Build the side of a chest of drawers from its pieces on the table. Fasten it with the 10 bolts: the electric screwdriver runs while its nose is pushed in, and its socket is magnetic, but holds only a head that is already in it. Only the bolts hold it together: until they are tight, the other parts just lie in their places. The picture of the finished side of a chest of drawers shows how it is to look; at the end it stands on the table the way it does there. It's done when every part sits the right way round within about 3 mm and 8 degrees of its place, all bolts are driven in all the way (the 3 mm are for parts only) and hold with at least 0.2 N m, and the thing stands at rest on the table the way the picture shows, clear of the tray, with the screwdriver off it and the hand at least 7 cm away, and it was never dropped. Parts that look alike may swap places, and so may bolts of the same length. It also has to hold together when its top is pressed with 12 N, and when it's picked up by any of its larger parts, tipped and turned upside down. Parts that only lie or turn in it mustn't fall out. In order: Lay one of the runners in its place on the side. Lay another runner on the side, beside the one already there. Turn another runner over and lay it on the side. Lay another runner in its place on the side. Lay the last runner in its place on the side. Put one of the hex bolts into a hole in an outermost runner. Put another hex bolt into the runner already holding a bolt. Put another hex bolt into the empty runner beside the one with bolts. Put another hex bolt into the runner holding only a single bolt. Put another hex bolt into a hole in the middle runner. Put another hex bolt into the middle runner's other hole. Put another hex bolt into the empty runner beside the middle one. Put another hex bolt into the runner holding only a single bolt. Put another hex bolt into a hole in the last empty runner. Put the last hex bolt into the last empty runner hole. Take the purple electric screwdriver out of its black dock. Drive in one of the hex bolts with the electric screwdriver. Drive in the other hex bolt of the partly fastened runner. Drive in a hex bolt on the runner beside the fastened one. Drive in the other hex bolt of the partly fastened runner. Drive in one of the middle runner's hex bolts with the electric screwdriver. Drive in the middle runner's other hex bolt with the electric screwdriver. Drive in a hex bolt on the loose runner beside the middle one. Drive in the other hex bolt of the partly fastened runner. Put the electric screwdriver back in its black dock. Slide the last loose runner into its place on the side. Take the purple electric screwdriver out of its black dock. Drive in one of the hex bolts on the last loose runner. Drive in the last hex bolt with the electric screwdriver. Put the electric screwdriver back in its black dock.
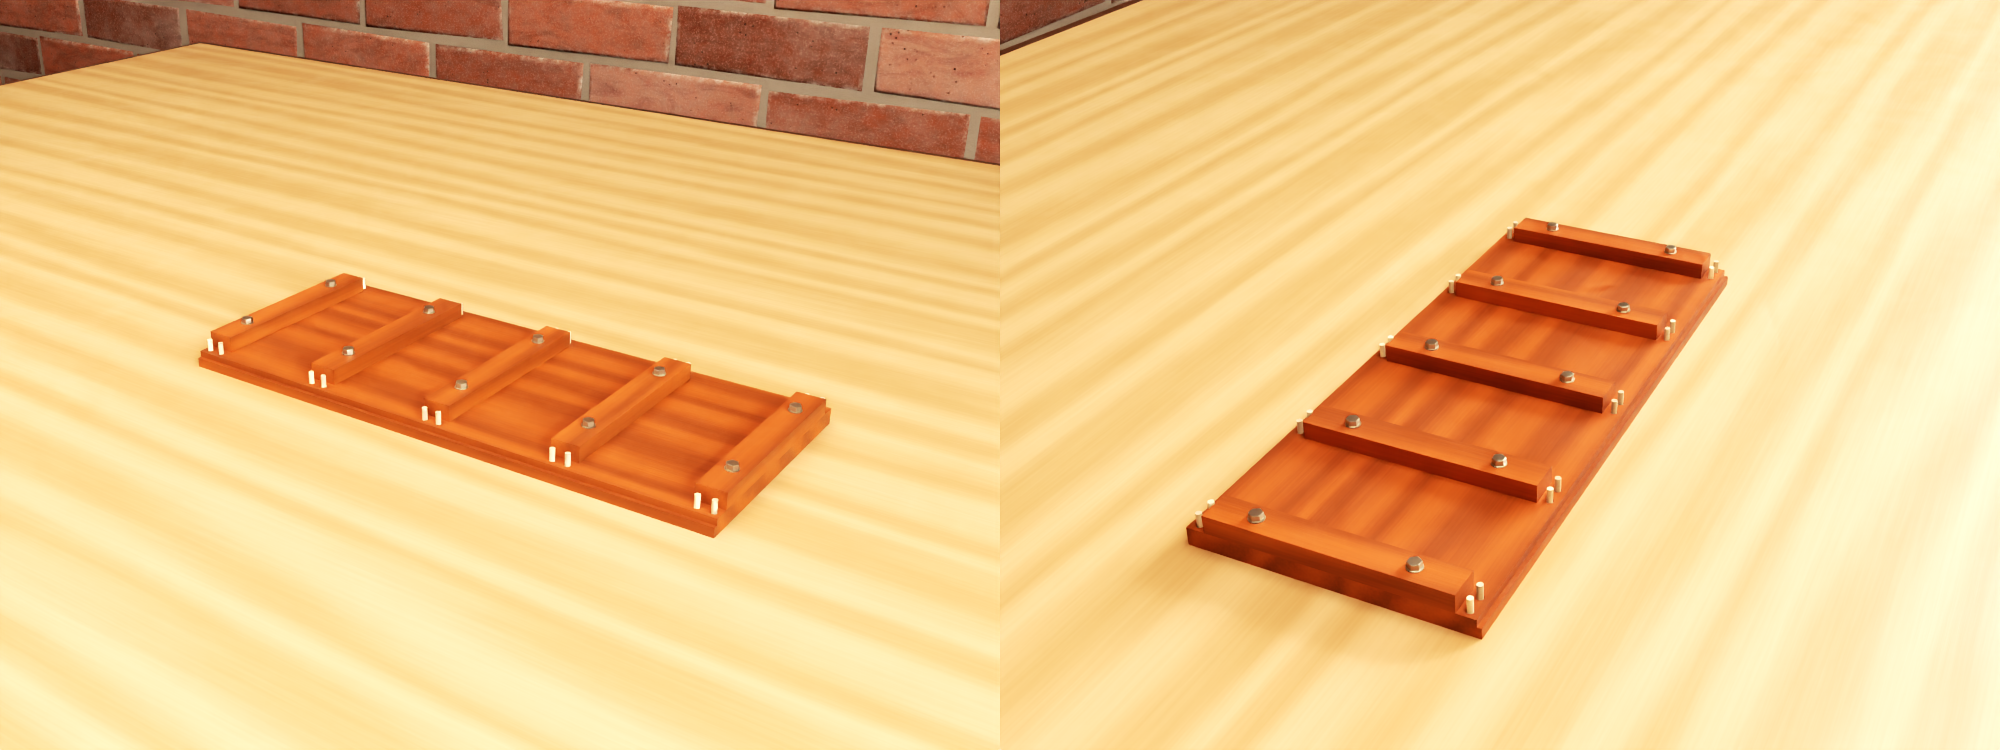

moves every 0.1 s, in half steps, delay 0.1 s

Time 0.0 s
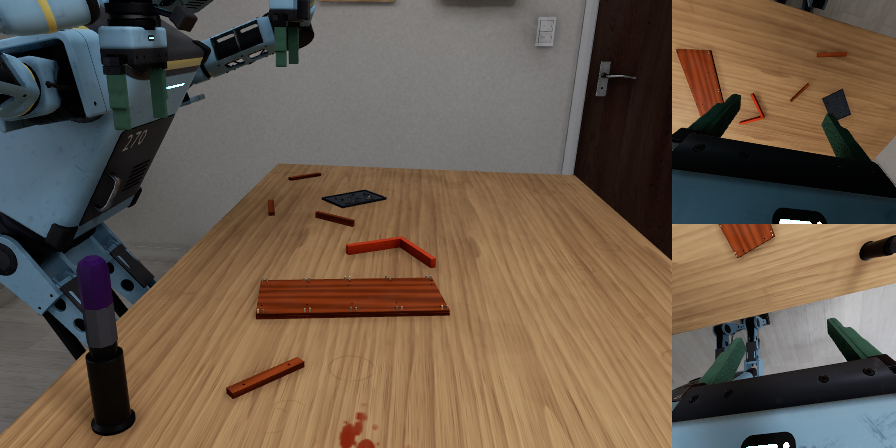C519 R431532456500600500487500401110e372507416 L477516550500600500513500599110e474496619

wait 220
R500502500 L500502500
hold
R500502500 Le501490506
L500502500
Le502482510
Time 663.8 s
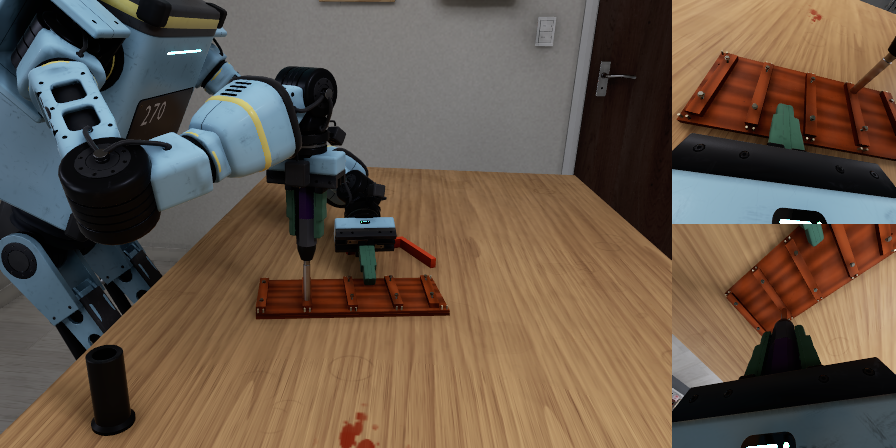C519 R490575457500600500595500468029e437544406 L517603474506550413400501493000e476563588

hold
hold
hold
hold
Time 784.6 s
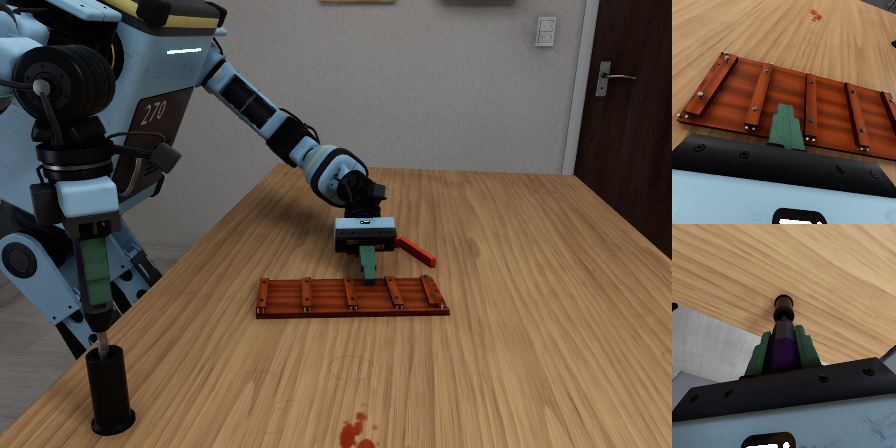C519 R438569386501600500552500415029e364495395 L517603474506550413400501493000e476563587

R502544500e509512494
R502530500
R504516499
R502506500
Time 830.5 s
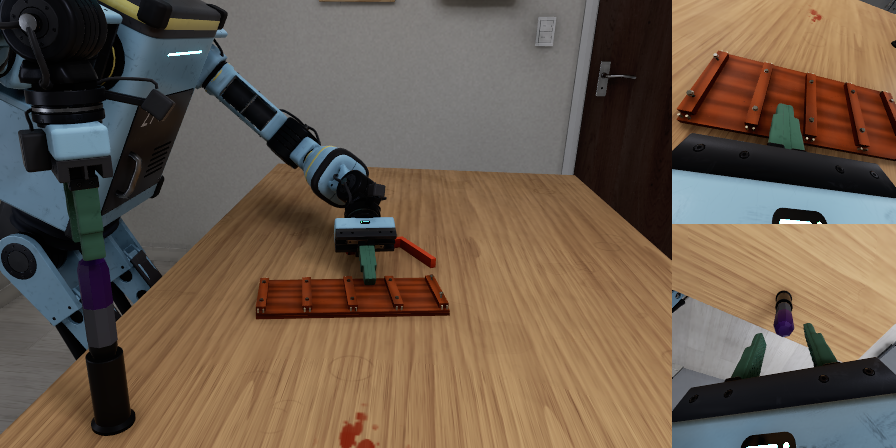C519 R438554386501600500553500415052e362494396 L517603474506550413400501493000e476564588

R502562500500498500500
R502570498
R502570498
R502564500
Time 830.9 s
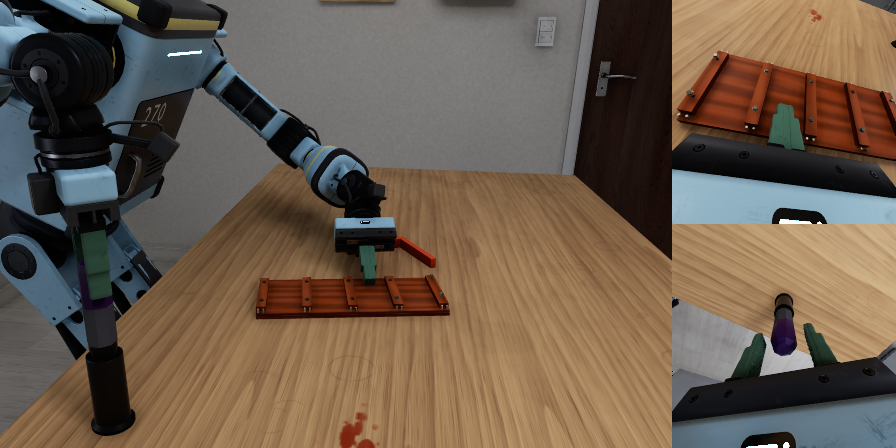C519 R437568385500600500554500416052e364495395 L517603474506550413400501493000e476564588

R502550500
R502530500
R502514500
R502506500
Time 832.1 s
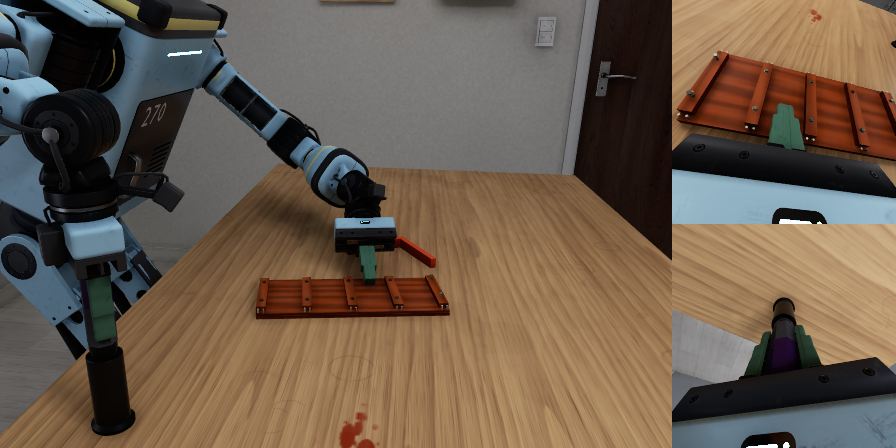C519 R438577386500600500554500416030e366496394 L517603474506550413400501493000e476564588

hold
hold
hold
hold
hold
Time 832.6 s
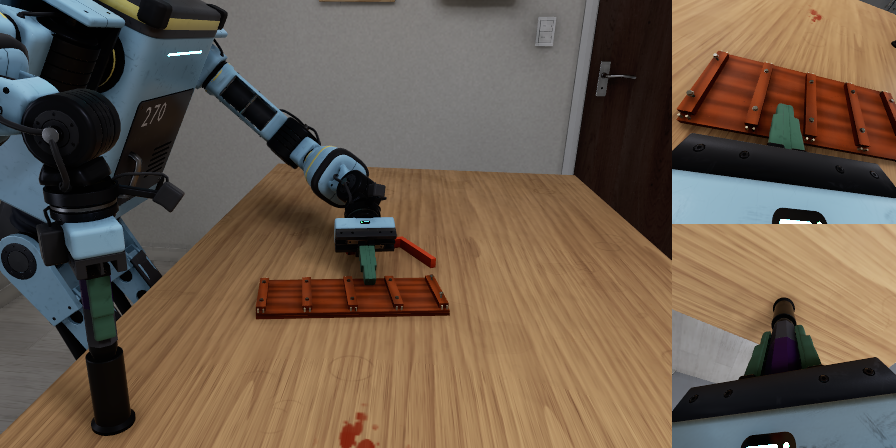C519 R438577386500600500554500416030e366496394 L517603474506550413400501493000e476564588

hold
hold
hold
hold
hold
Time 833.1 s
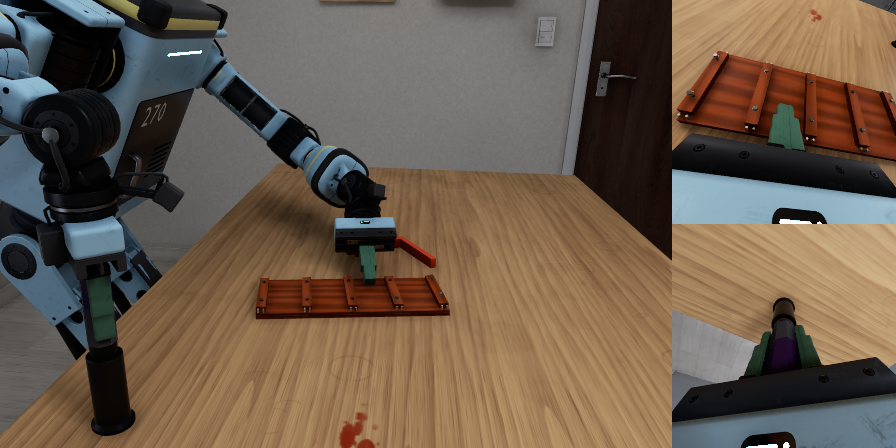C519 R438577386500600500554500416030e366496394 L517603474506550413400501493000e476564588

hold
hold
hold
hold
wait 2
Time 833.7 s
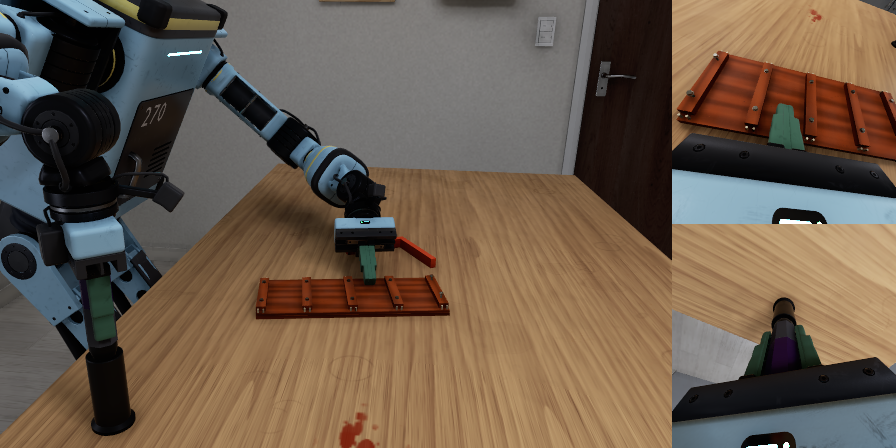C519 R438577386500600500554500416030e366496394 L517603474506550413400501493000e476564588

hold
hold
hold
hold
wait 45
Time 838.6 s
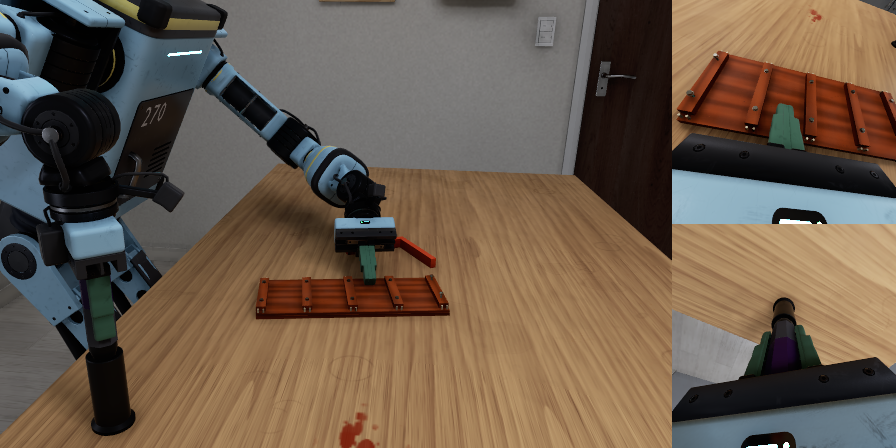C519 R438577386500600500554500416030e366496394 L517603474506550413400501493000e476564588

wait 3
R502492500
R502480498
R502454498e485498505
R502430500
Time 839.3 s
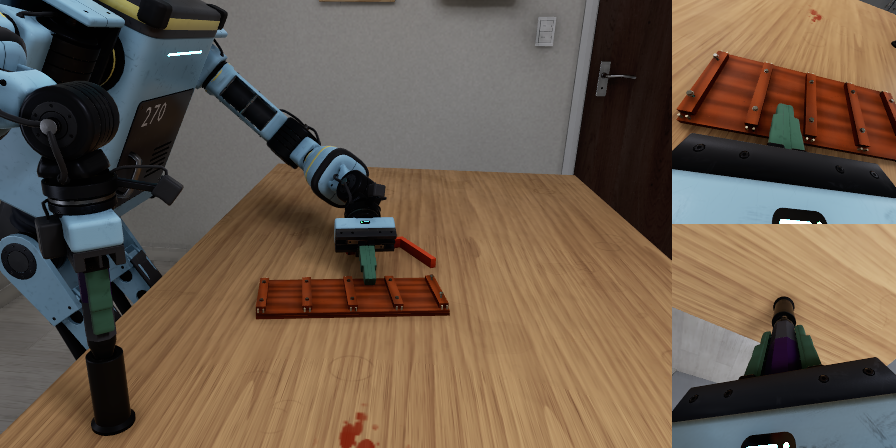C519 R437572386500600500554500416030e364495395 L517603474506550413400501493000e476563588

R504412499
R502412502500500500500
R502418500
R504434499e498504500
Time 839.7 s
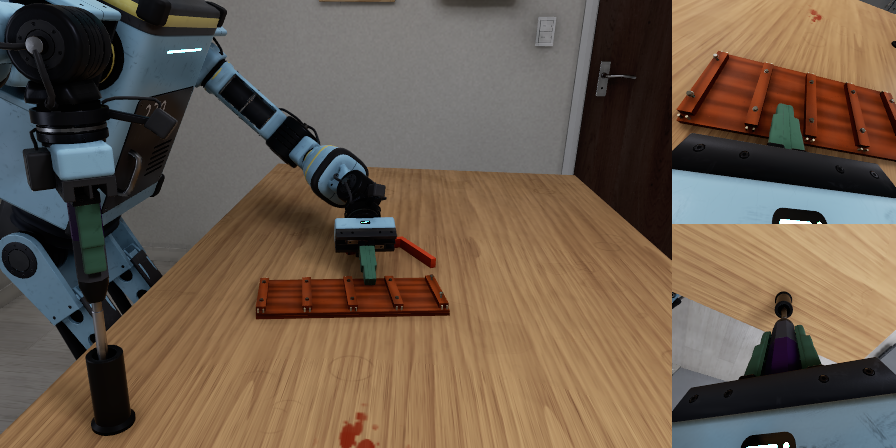C519 R437554386500600499554499416030e361493396 L518603474506550413400501493000e476563587

R508452501
R515468507
R536488522
R559504537
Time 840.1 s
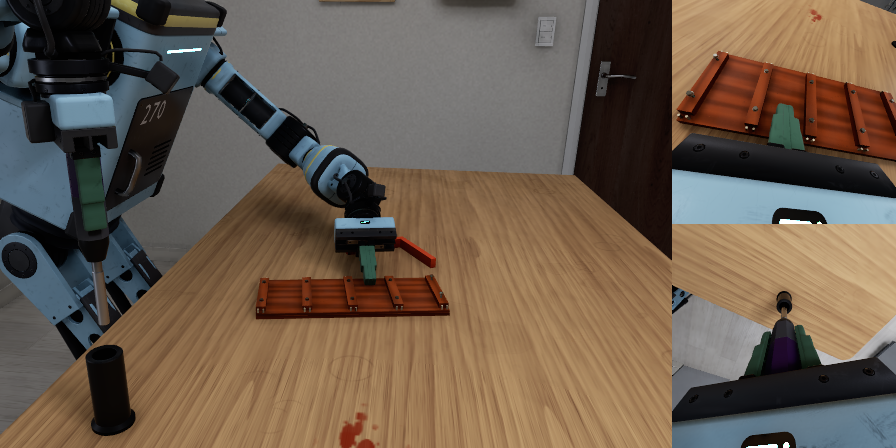C519 R441546388500600500554499416030e364495395 L517603474506550413400501493000e476563587

R578512550
R587514558
R590514562
R591514559
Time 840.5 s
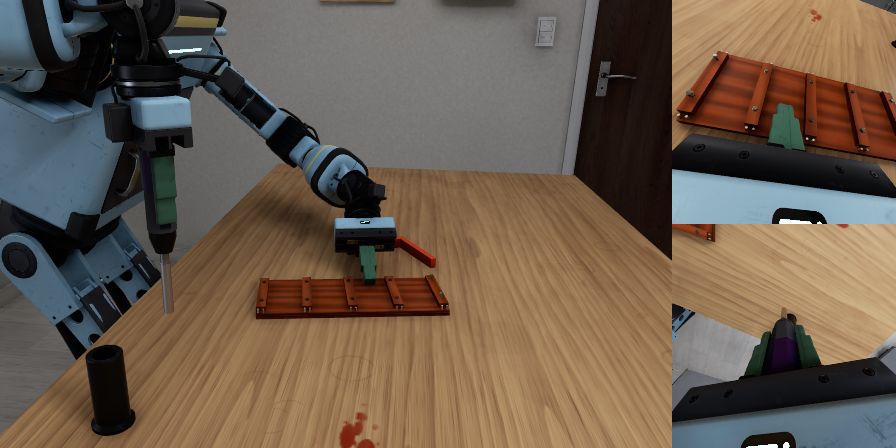C519 R458549400500600500554500416030e383502388 L517603474506550413400501493000e476563587

R589514560
R589514560
R589514560
R589512558
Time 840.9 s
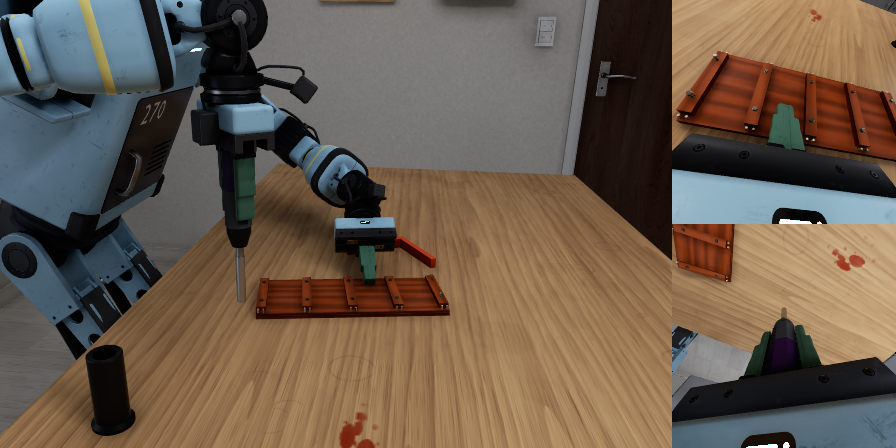C519 R477552413500600500554500416030e406513387 L517603474506550413400501494000e476563587

R589512558
R589512558e602528529
R589514558
R589514560
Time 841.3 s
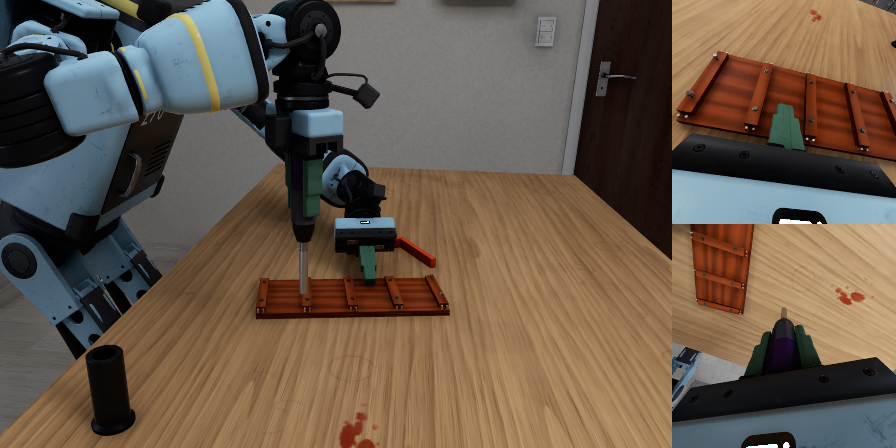C519 R496555425500600500554500416030e429520394 L517603474506550413400500493000e476564588

R589512560
R589514560e586506554
R589514560e580488555
R589514560
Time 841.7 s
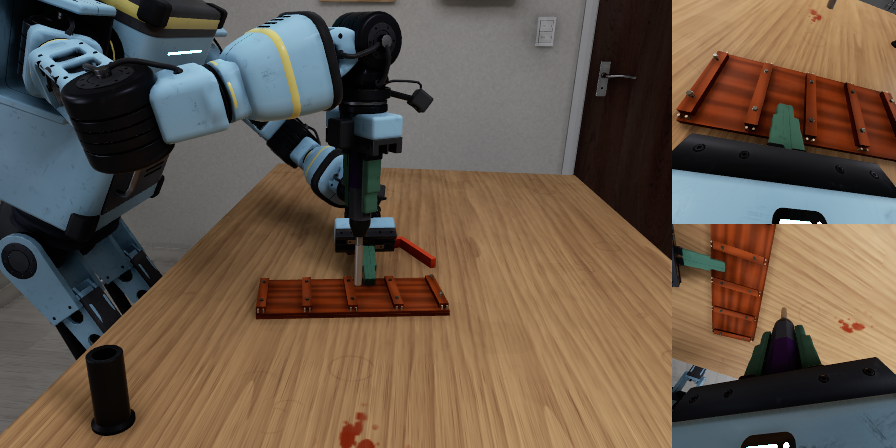C519 R515558438500600500554500416030e448521405 L518603474506550413400501493000e476563587

R591514557
R591516559
R591514559
R587514558
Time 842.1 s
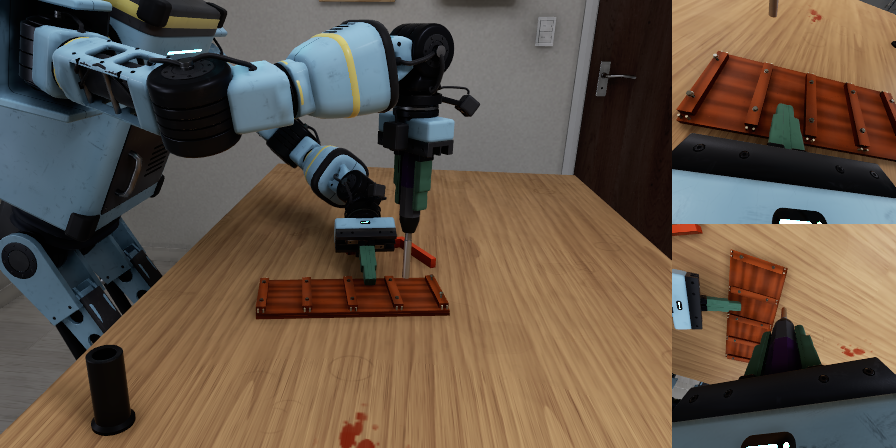C519 R534561451500600500554500416030e464520422 L518603474506550413400501493000e476563587

R576514550
R562518540
R538528522
R519534507
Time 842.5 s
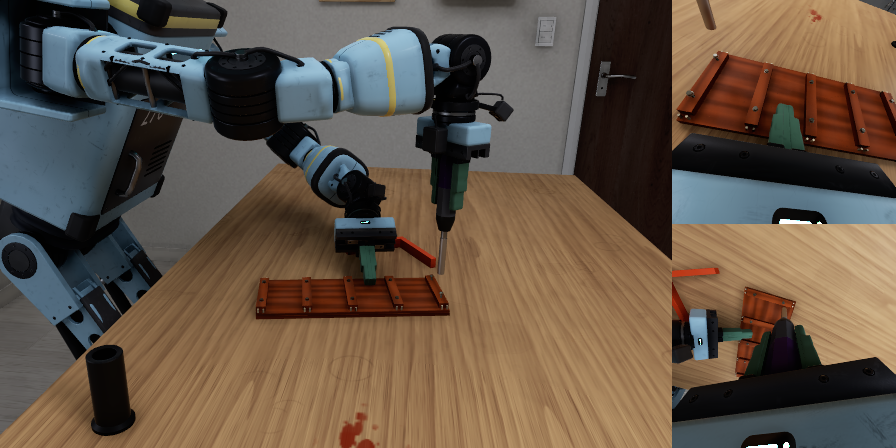C519 R546565461500600500554500416030e473519438 L518603474506550413400501493000e476563587

R508530499
R504518499
hold
hold
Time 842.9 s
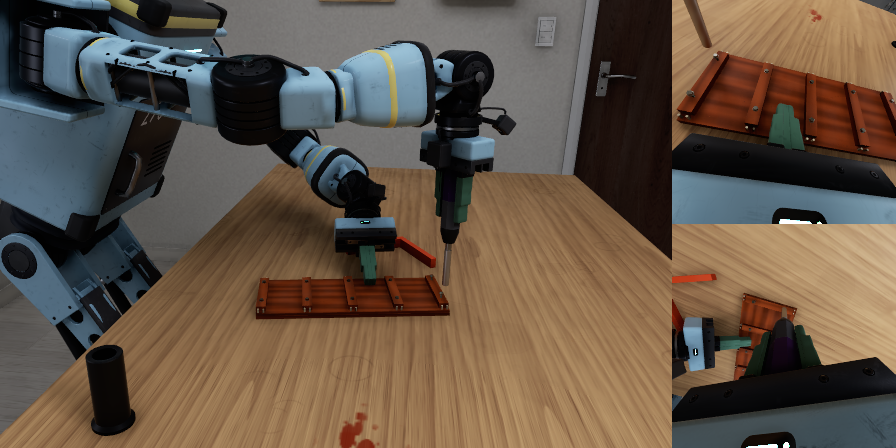C519 R547569461500600500554500416030e474521439 L518603474506550413400501493000e476563588

hold
hold
hold
hold
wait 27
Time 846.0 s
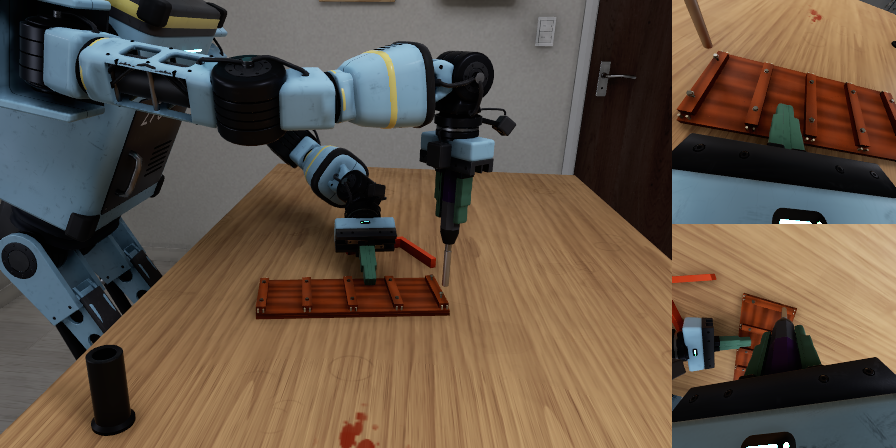C519 R547569461500600500554500416030e474521439 L518603474506550413400501493000e476563588

hold
hold
hold
hold
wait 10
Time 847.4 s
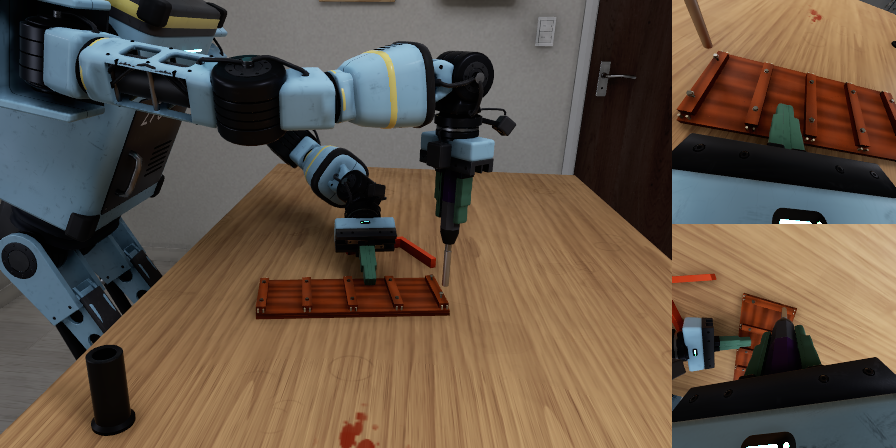C519 R547569461500600500554500416030e474521439 L518603474506550413400501493000e476563588

hold
hold
hold
hold
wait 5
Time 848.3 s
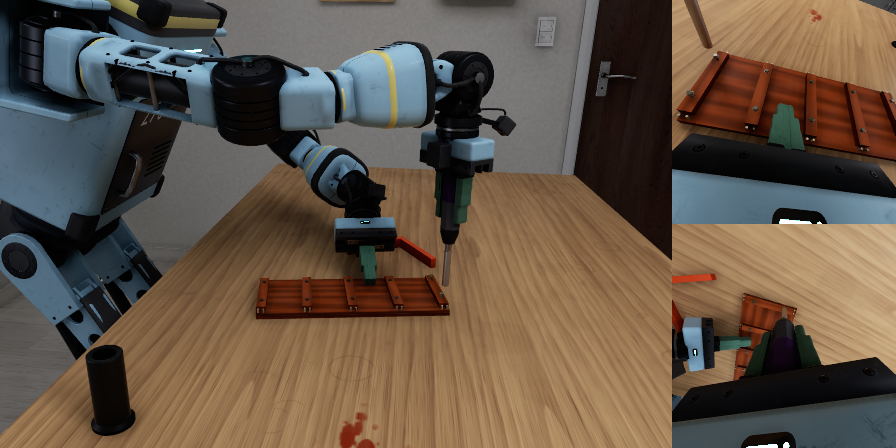C519 R547569461500600500554500416030e474521439 L518603474506550413400501493000e476563588

hold
hold
hold
hold
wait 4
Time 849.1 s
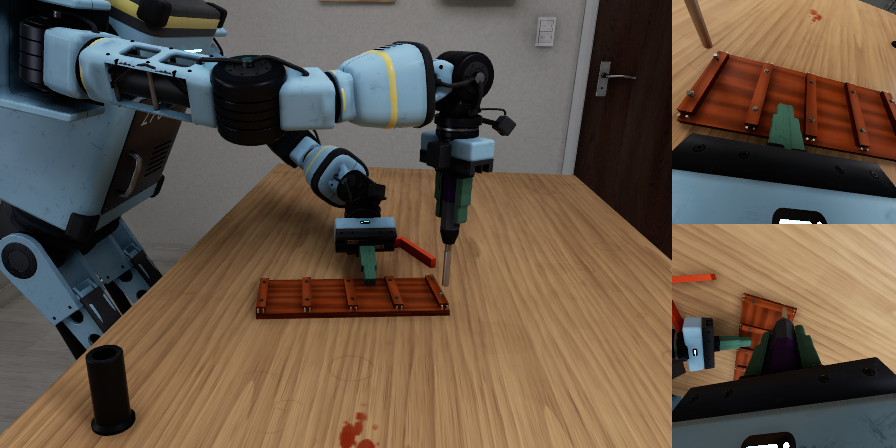C519 R547569461500600500554500416030e474521439 L518603474506550413400501493000e476563588

hold
hold
hold
hold
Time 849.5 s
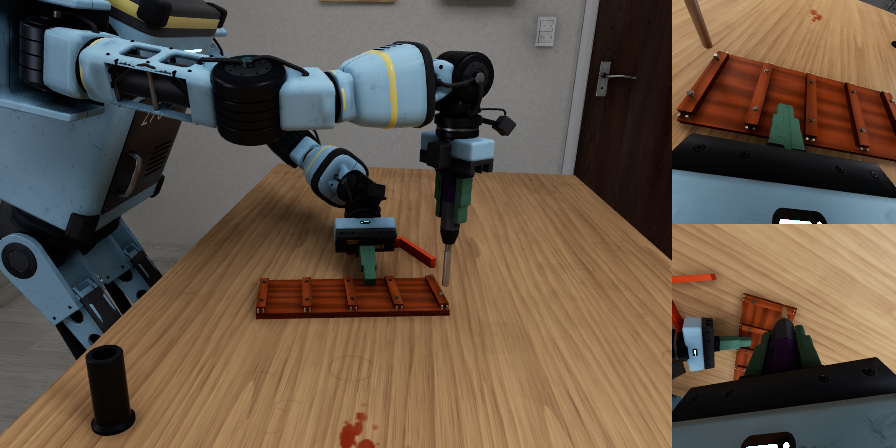C519 R547569461500600500554500416030e474521439 L518603474506550413400501493000e476563588

hold
hold
hold
hold
hold
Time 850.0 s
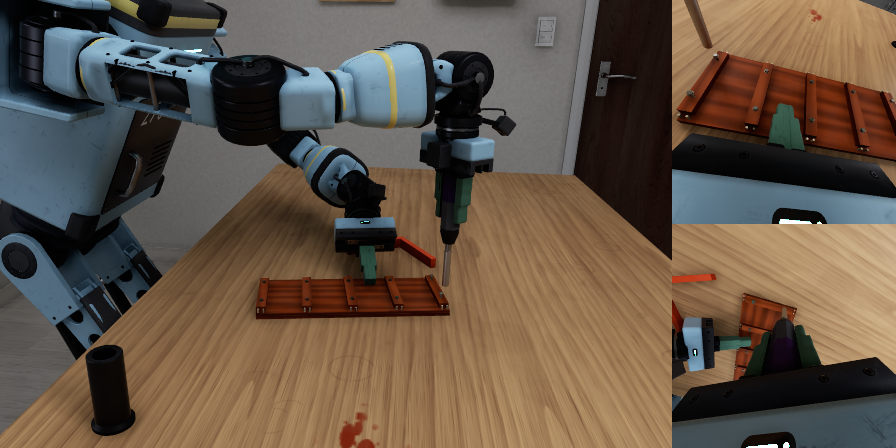C519 R547569461500600500554500416030e474521439 L518603474506550413400501493000e476563588

hold
hold
hold
hold
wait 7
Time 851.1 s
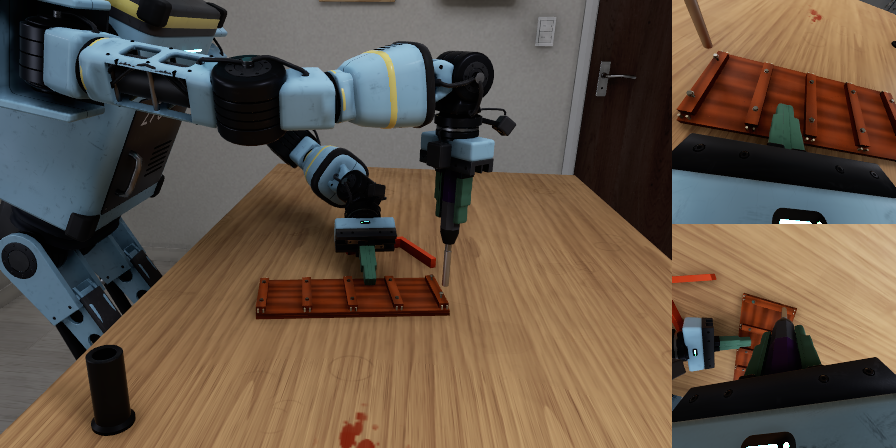C519 R547569461500600500554500416030e474521439 L518603474506550413400501493000e476563588

hold
hold
hold
hold
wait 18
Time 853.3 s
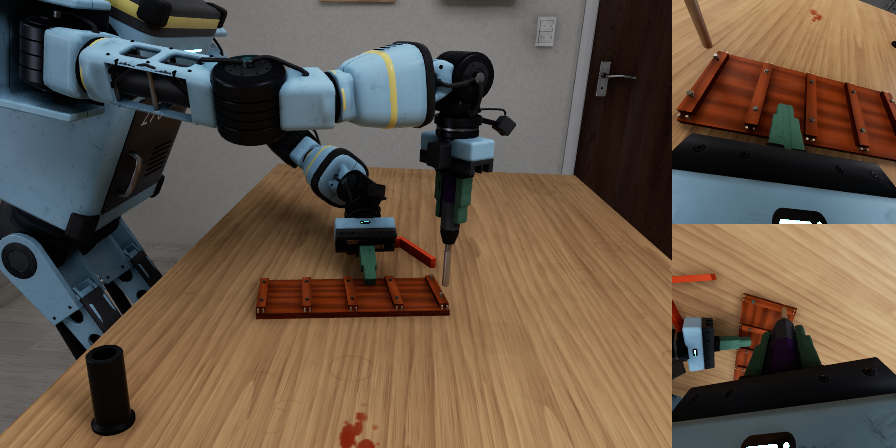C519 R547569461500600500554500416030e474521439 L518603474506550413400501493000e476563588

hold
hold
hold
hold
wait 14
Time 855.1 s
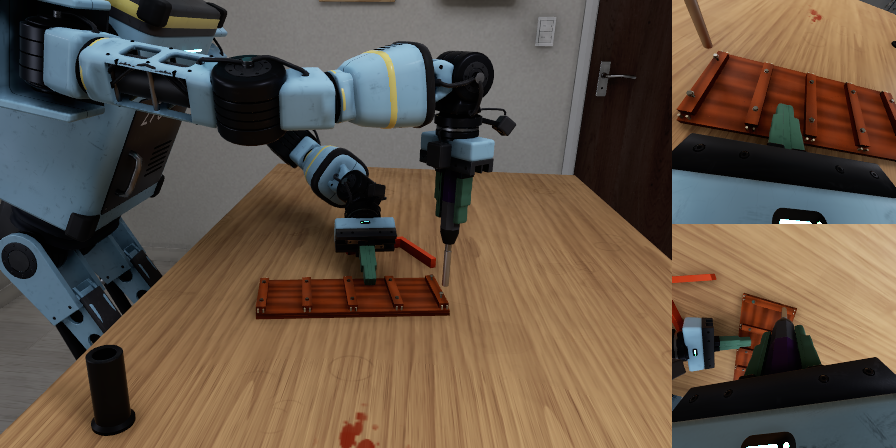C519 R547569461500600500554500416030e474521439 L518603474506550413400501493000e476563588

hold
R500502498
R497502496
R495504497
R495506497
R497508496
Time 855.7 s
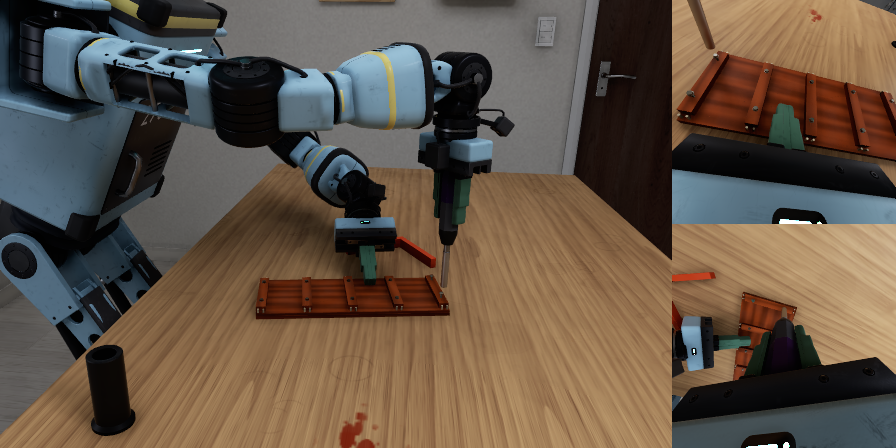C519 R546570460500600500554500416030e473522437 L518603474506550413400501493000e476563588

R502510498
R502512500
R502514500
R502514500
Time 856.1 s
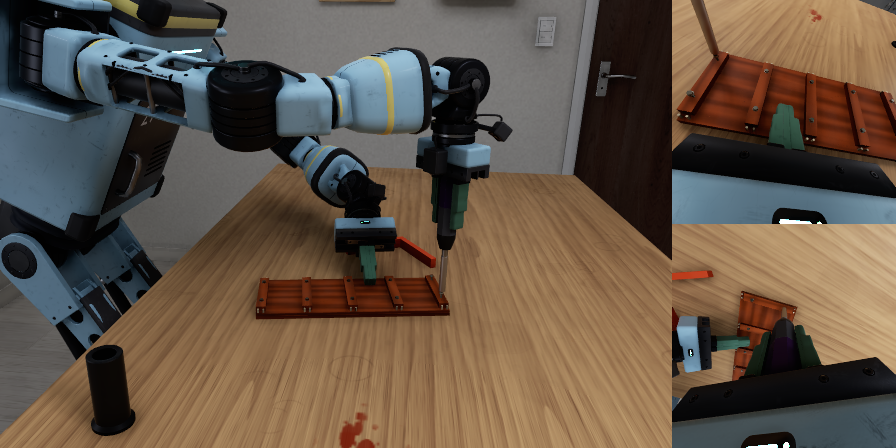C519 R546572460500600500554500416030e472523437 L518603474506550413400501493000e476563588

R502514498
R502514498
hold
R502512498
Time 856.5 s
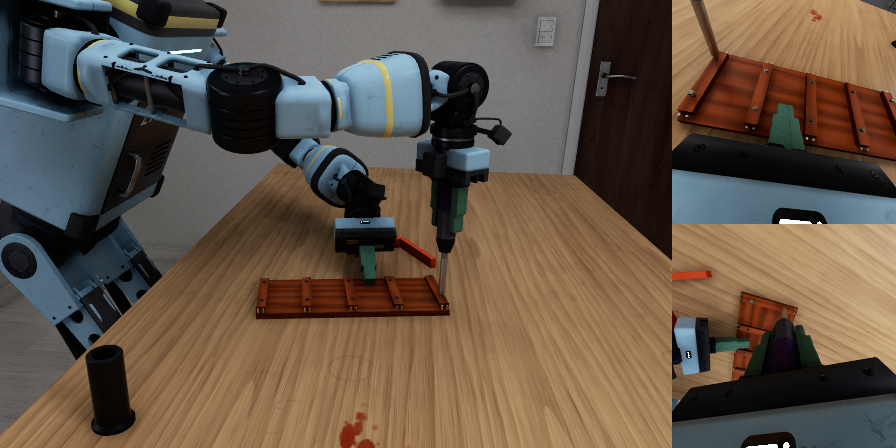C519 R546573460501600500554499416030e472524437 L517603474506550413400501493000e476563587

hold
R504512499
hold
hold
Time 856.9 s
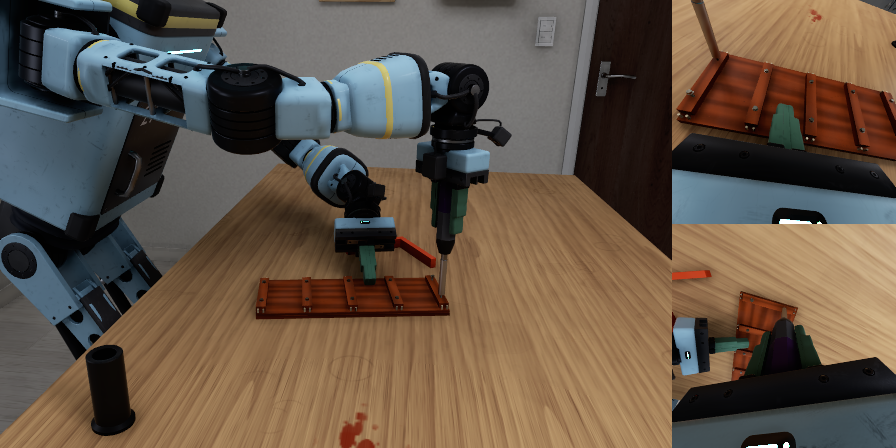C519 R546573460500600500554500416030e473524437 L517603474506550413400501493000e476563587

R502512498
hold
hold
hold
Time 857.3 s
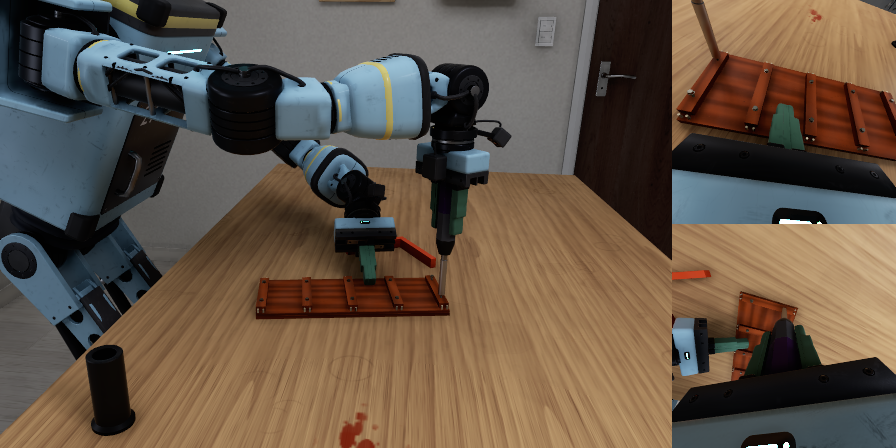C519 R546573460501600500554500416030e472524437 L517603474506550413400501493000e476563587

R504514497
hold
hold
hold
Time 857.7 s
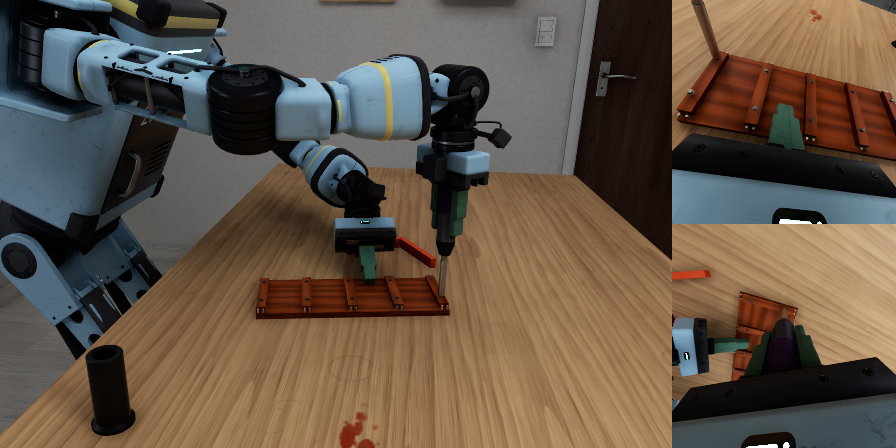C519 R546574460500600500554500416030e472524437 L517603474506550413400501493000e476563587

hold
hold
R504514497
hold
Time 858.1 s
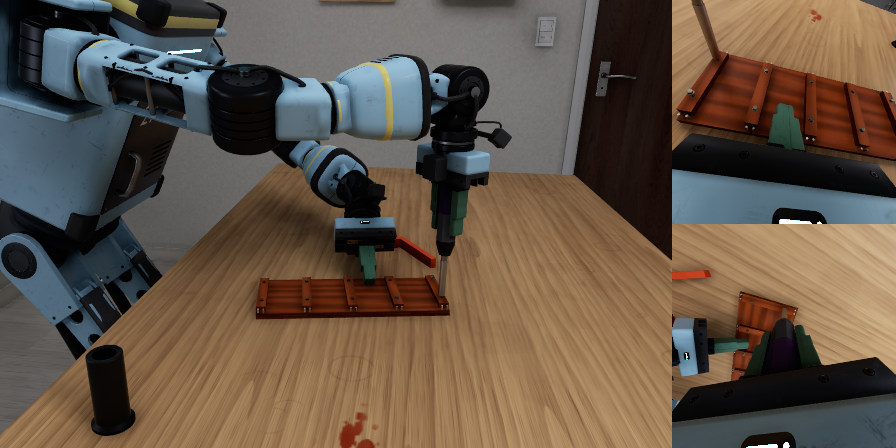C519 R546574460500600500554500416030e472524437 L517603474506550413400501493000e476563587

hold
hold
hold
R502514498
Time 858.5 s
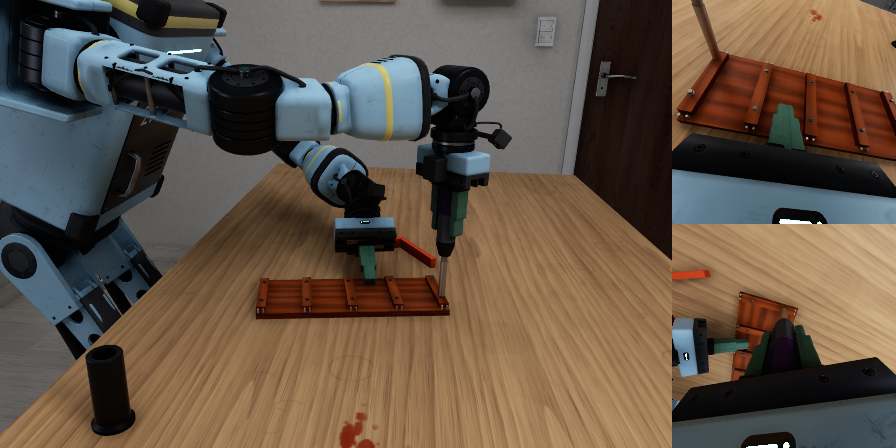C519 R546574460500600500554500416030e472524438 L517603474506550413400501493000e476563587

hold
hold
hold
hold
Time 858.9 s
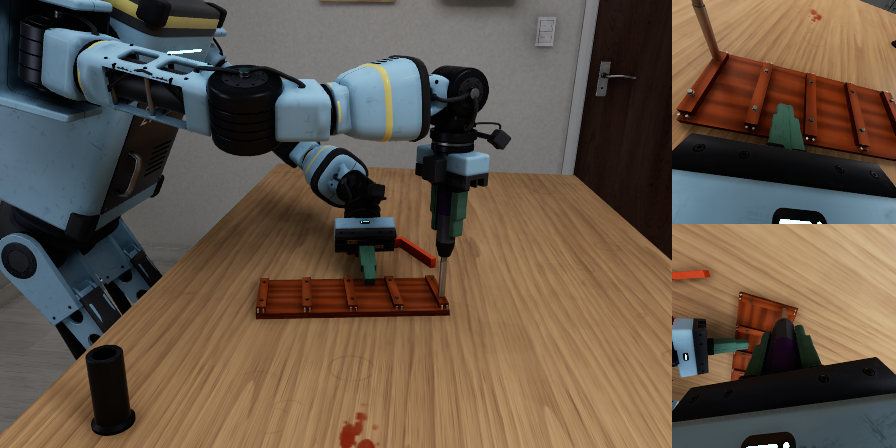C519 R546574460500600500554500416030e472524437 L517603474506550413400501493000e476563587

R504514497
hold
hold
hold
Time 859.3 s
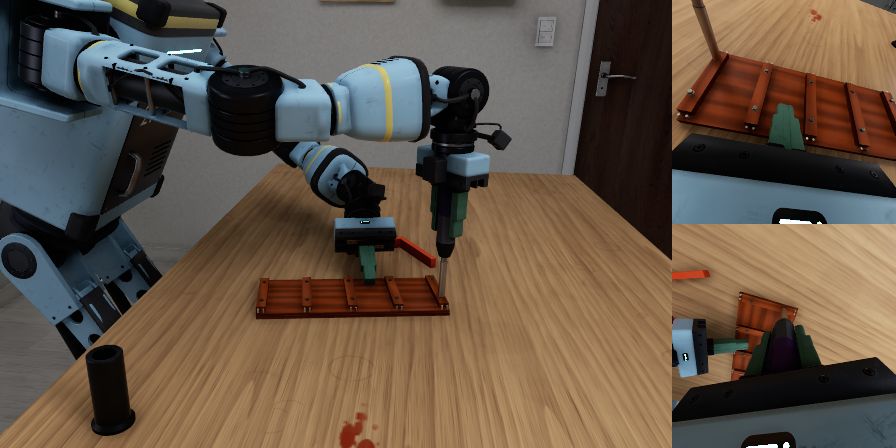C519 R546574460500600500554500416030e472524438 L517603474506550413400501493000e476563587

hold
hold
R502514498
hold
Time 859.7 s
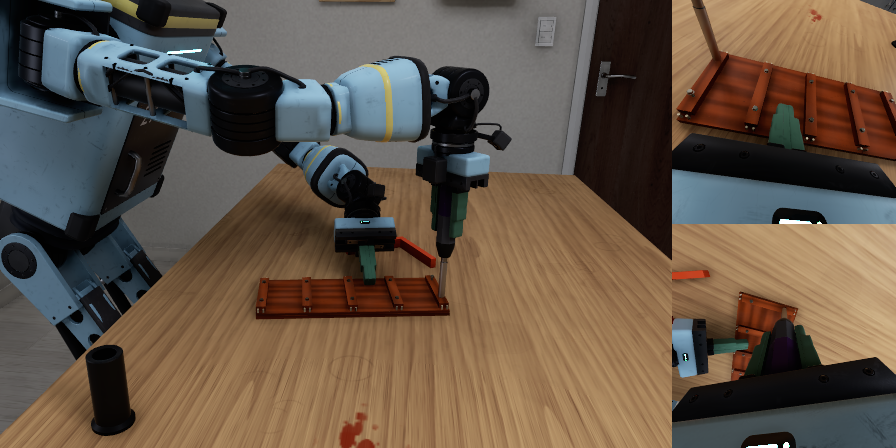C519 R546574460500600500554500416030e472524437 L517603474506550413400501493000e476563587

hold
hold
R504514497
hold
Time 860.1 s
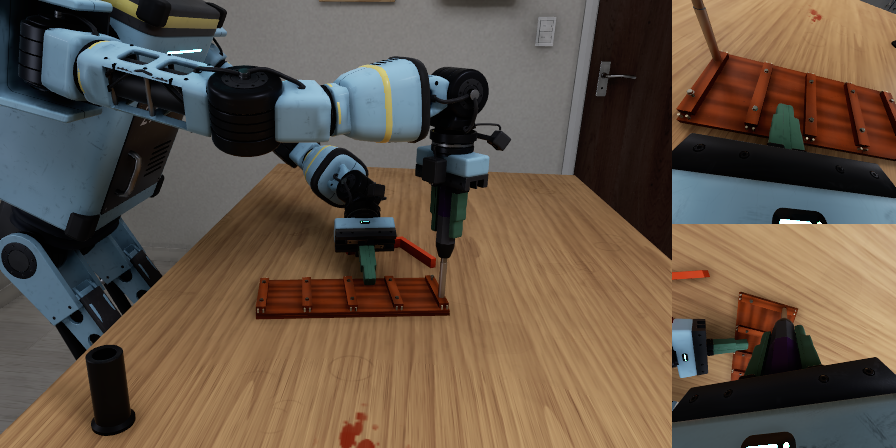C519 R546575460500600500554500416030e472525437 L517603474506550413400501493000e476563587

hold
hold
hold
hold
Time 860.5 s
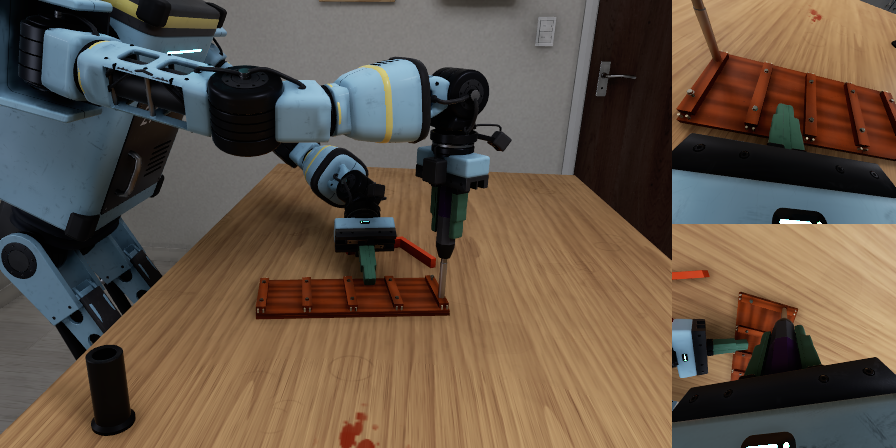C519 R546575460500600500554500416030e472525438 L517603474506550413400501493000e476563587

R502514498
hold
hold
hold
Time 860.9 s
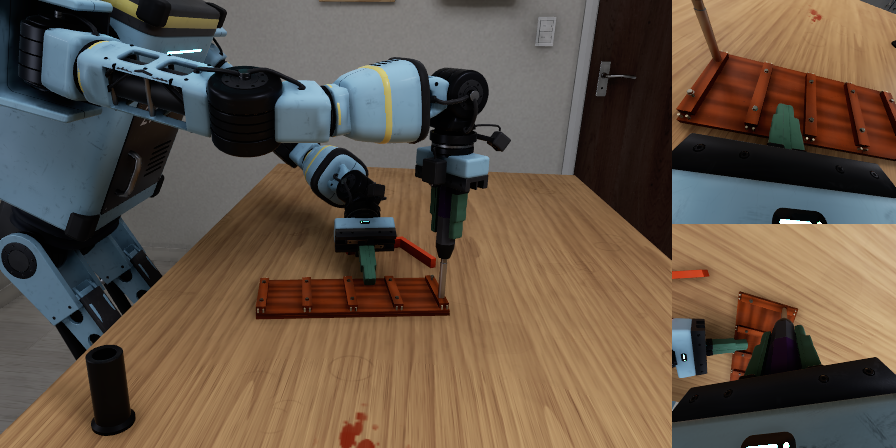C519 R546575460501600500554500416030e472525437 L517603474506550413400501493000e476563587

R504514497
hold
hold
hold
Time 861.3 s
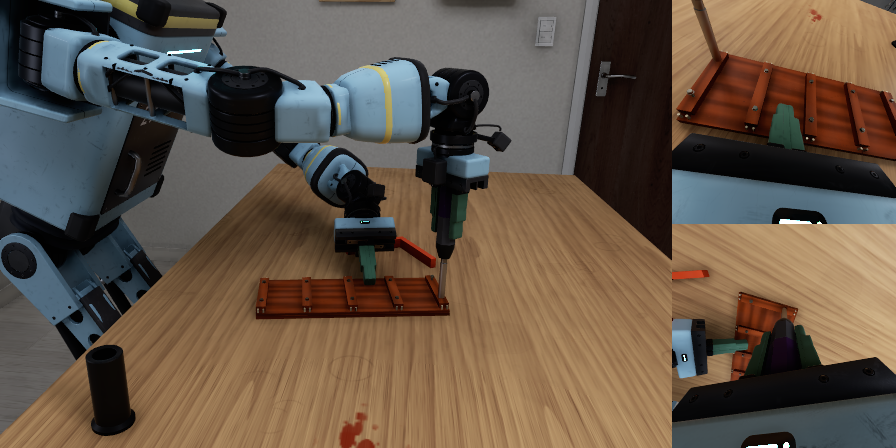C519 R546575460500600500554500416030e472525438 L517603474506550413400501493000e476563587

hold
hold
hold
hold
Re494608572
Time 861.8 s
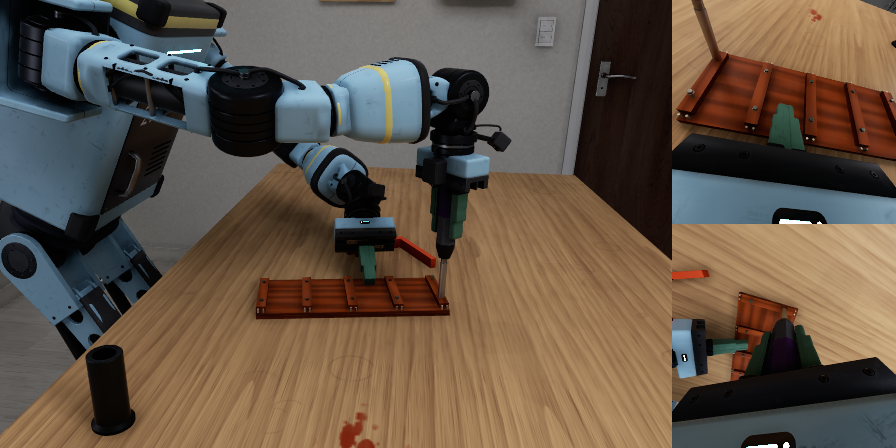C519 R546575460500600500554500416030e472525438 L517603474506550413400501493000e476563587

hold
hold
hold
hold
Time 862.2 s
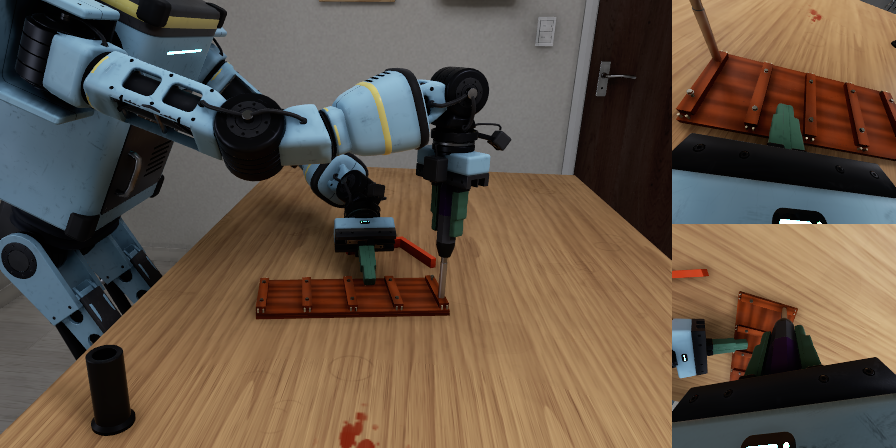C519 R546575460500600500555499416029e472537447 L517603474506550413400501493000e476563588

hold
hold
hold
hold
R502508498
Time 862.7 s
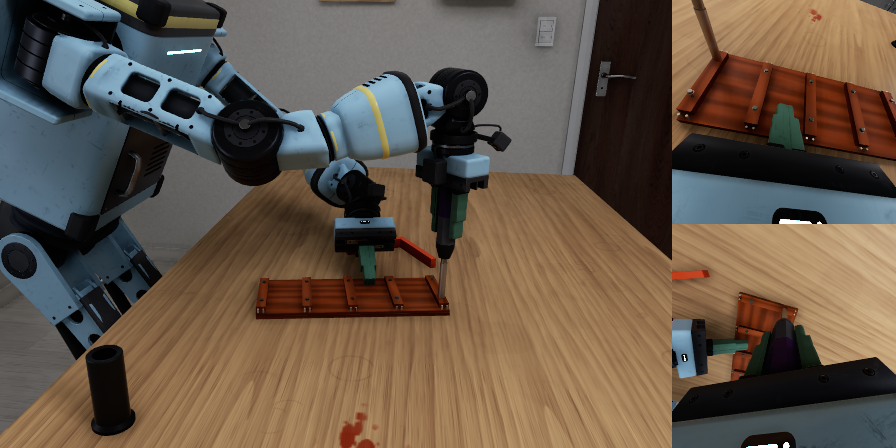C519 R546575460500600500554500416029e472537447 L517603474506550413400501493000e476563588

R502500498
R504492497
R504488497
R502480498
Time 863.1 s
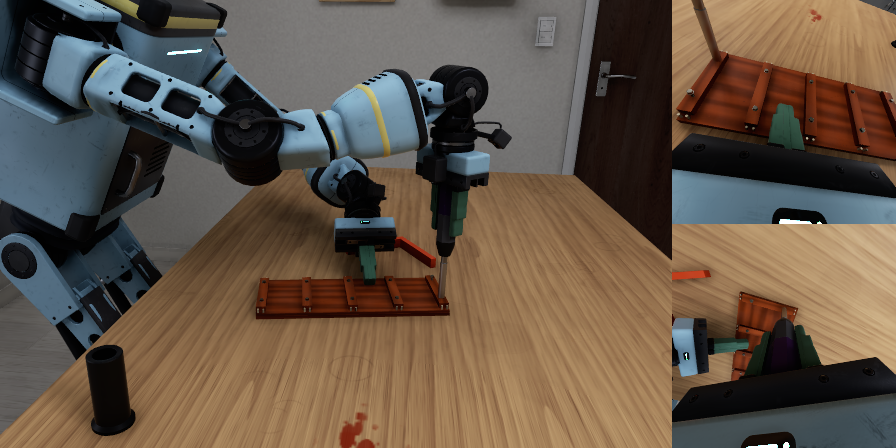C519 R546574460500600500554500416029e472537446 L518603474506550413400500493000e476563588

R502476502
R501484518
R502494536
R504494558
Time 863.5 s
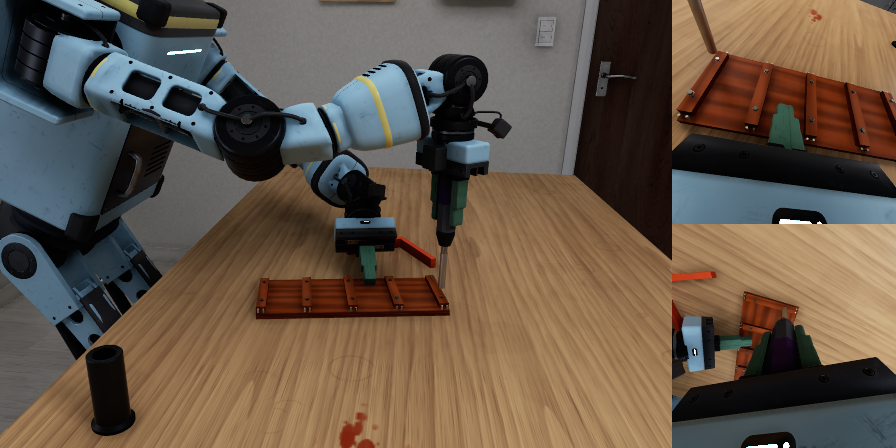C519 R546570464501600500554500416029e473536448 L518603474506550413400501493000e476563588

R504494572
R503494566502500500500
R502496546
R502500524
